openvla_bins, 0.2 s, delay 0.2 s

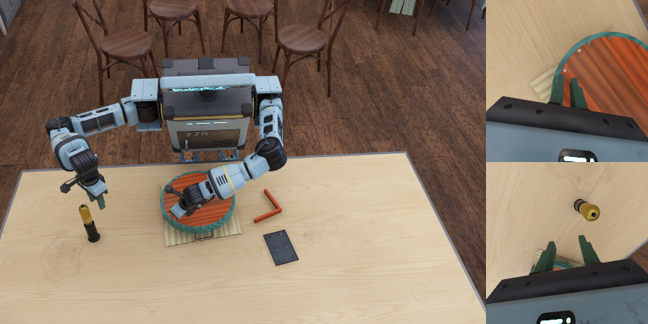R -524 144 1588, -2 69 72, -77 -47 43, 44. L -263 196 1733, -44 37 82, 58 -58 58, 13. Base. Camera 1495, 3 -70 -71

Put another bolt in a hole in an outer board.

128 128 128 128 128 128 103 164 132 122 128 106 119 30 128 128 128
